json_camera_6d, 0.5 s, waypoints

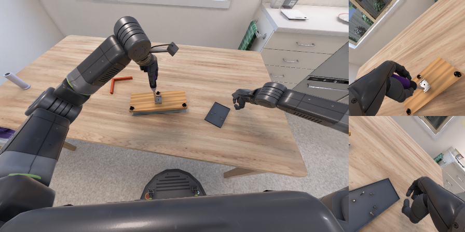R 323 -57 628, -1 53 85, 7 -84 53, 1, tips 17 36 106, 18 59 108, 7 44 74, -10 40 66, -21 39 60. L -93 -163 517, -4 59 81, -4 81 -59, 22, tips 15 -26 124, 24 -61 125, 6 -65 125, -11 -43 57, -22 -41 51. Base. Head -3 53. Camera 557, 0 -53 -85
{"right": {"position": [0.323, -0.057, 0.628], "rotation": [-0.998, -0.061, 0.028, 0.066, -0.844, 0.532], "gripper": 0.001, "thumb": [0.017, 0.036, 0.106], "index": [0.018, 0.059, 0.108], "middle": [0.007, 0.044, 0.074], "ring": [-0.010, 0.040, 0.066], "little": [-0.021, 0.039, 0.060]}, "left": {"position": [-0.093, -0.163, 0.517], "rotation": [0.999, 0.052, 0.007, -0.038, 0.805, -0.592], "gripper": 0.022, "thumb": [0.015, -0.026, 0.124], "index": [0.024, -0.061, 0.125], "middle": [0.006, -0.065, 0.125], "ring": [-0.011, -0.043, 0.057], "little": [-0.022, -0.041, 0.051]}, "base": [0.000, 0.000, 0.000], "head": [-0.059, 0.922]}

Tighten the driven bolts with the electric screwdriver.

{"right": {"position": [0.323, -0.057, 0.628], "rotation": [-0.998, -0.061, 0.028, 0.066, -0.844, 0.532], "gripper": 0.001, "thumb": [0.017, 0.035, 0.106], "index": [0.018, 0.059, 0.108], "middle": [0.006, 0.044, 0.074], "ring": [-0.010, 0.040, 0.066], "little": [-0.021, 0.039, 0.060]}, "left": {"position": [-0.093, -0.157, 0.526], "rotation": [0.998, 0.057, 0.015, -0.037, 0.805, -0.593], "gripper": 0.006, "thumb": [0.015, -0.055, 0.113], "index": [0.022, -0.048, 0.120], "middle": [0.005, -0.049, 0.117], "ring": [-0.010, -0.043, 0.056], "little": [-0.021, -0.041, 0.051]}, "base": [0.000, 0.000, 0.000], "head": [-0.059, 0.922]}
